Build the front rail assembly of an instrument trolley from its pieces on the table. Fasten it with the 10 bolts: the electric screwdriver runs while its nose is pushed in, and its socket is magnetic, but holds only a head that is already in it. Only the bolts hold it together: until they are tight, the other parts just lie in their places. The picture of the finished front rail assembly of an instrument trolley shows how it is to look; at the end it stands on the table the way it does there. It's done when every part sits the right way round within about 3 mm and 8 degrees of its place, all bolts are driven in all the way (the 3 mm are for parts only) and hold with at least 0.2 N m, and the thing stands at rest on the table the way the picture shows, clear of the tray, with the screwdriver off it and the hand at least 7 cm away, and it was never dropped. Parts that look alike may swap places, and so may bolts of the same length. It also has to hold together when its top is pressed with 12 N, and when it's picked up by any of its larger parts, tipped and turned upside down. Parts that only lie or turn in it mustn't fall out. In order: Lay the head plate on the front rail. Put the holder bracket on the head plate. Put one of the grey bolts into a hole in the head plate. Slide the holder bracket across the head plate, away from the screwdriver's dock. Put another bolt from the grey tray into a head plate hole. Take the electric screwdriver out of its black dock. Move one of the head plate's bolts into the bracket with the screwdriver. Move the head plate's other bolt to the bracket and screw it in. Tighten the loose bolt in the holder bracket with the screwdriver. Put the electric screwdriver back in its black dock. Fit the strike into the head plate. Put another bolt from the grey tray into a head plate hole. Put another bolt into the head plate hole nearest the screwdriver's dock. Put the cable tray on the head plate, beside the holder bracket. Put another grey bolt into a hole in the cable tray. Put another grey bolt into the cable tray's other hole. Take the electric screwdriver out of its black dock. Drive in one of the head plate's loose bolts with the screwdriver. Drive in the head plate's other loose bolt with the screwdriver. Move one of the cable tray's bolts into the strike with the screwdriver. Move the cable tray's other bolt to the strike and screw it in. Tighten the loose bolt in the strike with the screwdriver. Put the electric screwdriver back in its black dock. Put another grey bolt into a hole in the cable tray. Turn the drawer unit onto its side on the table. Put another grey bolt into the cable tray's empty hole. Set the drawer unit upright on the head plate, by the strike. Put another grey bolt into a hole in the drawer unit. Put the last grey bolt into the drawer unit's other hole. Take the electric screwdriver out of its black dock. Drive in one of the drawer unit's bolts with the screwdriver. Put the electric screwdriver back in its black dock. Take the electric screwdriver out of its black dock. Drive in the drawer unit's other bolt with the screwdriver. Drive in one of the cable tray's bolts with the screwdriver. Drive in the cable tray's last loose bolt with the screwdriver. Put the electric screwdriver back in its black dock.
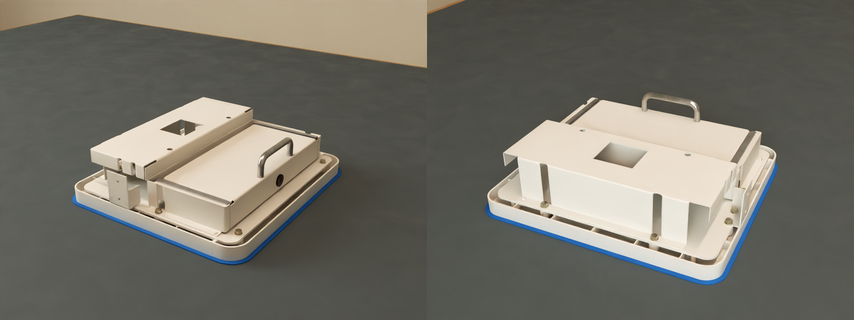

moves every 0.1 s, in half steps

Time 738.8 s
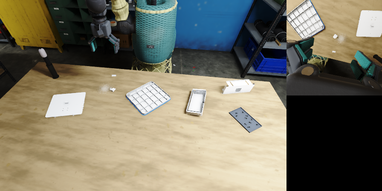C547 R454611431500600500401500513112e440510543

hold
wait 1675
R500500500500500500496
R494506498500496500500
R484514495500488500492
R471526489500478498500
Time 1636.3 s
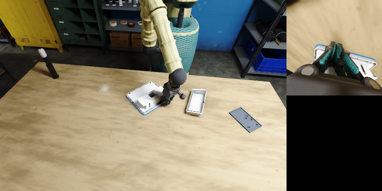C547 R539680402487598518420500440006e510551481

hold
hold
hold
hold
hold
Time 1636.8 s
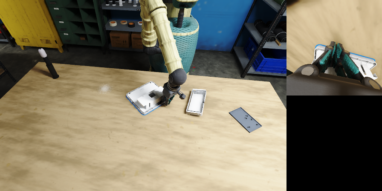C547 R539680402487598518420500440006e510551481

hold
hold
hold
hold
hold
hold
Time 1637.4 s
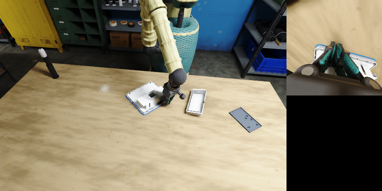C547 R539680402487598518420500440006e510551481

hold
hold
hold
hold
hold
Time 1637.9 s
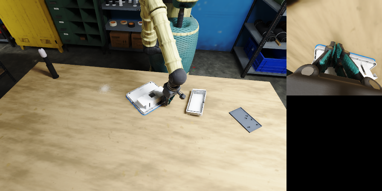C547 R539680402487598518420500440006e510551481

hold
hold
hold
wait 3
R500500500498500500500
R500500500496500498500
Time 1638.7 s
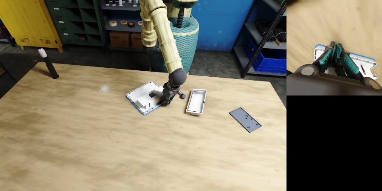C547 R539680402487598517420500440006e510551481

R500500502494500496500
R500500502492500496500
R500498500492500496500
R500500500496500496500
R498500500498500496500
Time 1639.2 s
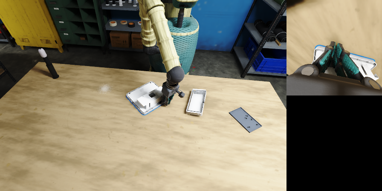C547 R539680402491599512420500440006e507550484

R500500500498500498500
hold
R502500500
R502502502
R500502502
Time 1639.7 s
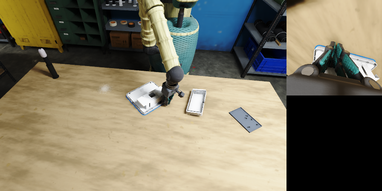C547 R539681402492599511420500440006e506550484

R498502500
R498502498
R498500498
R498500496
R500502498
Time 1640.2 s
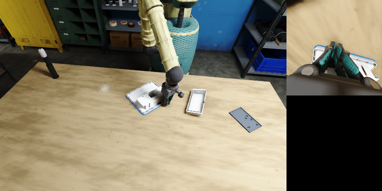C547 R538681401492599511420500440006e506550484

R502502500
hold
R502500502
R500500502500500500515
R500500502500500500506
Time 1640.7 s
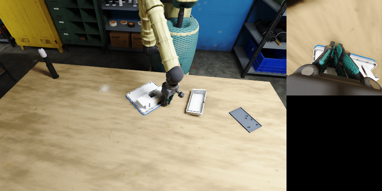C547 R539680402492599511420500440018e506550484

hold
hold
hold
hold
hold
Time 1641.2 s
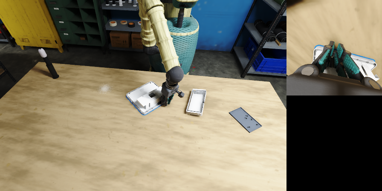C547 R539681402492599511420500440012e506550484

hold
hold
hold
hold
hold
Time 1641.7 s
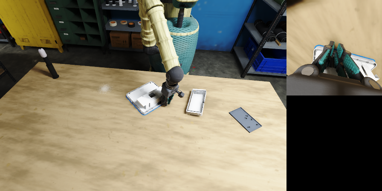C547 R539681402492599511420500440012e506550484

hold
hold
hold
hold
hold
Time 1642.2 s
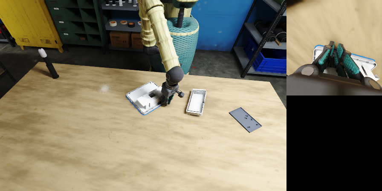C547 R539681402492599511420500440012e506550484

hold
hold
hold
hold
hold
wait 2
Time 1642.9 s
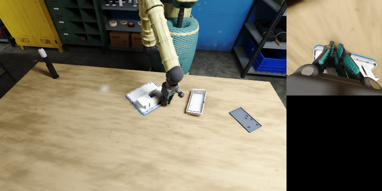C547 R539681402492599511420500440012e506550484

hold
hold
hold
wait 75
R500498500
R500488500
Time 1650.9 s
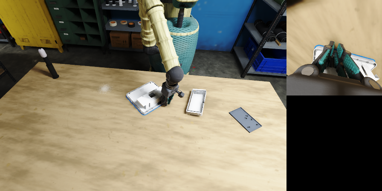C547 R539680402492599511420500440012e506550484

R502474500
R504456496
R512444491504496496500
R533436478509490486500
R552436466513486477500
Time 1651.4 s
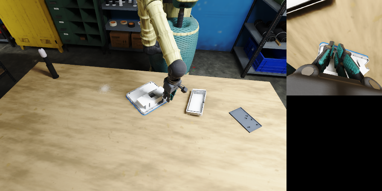C547 R542668399496599514422505437012e502549486

R560446461517484473500
R564462459515484471503
R568480459513484469503
R570492461512484467503
R576500464508484464496
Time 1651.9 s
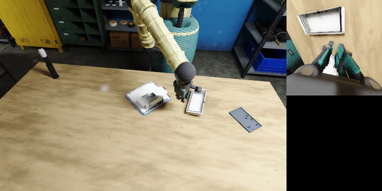C547 R560659389519594528438533429016e493560471

R584502466504484464495
R590500464500486464500
R592496462498486464500
R592494462494486464500
R596494462488488465500
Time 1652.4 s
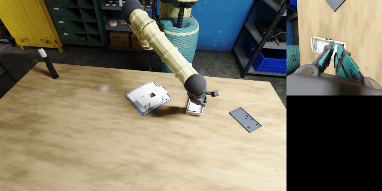C547 R583657379543584532462549422011e491574454

R600494465484488467500
R602498467482488467500
R603502471482488467500
R603502475480490467500
R605500479477492469500
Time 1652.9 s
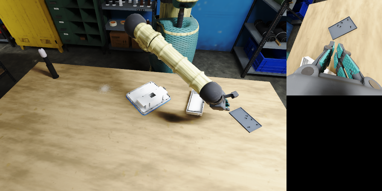C547 R611657371563573526486544411011e495586442

R603498479475492471500
R601500479473492471500
R603508481473492471500
R603518485473494473500
R601530491473494473500
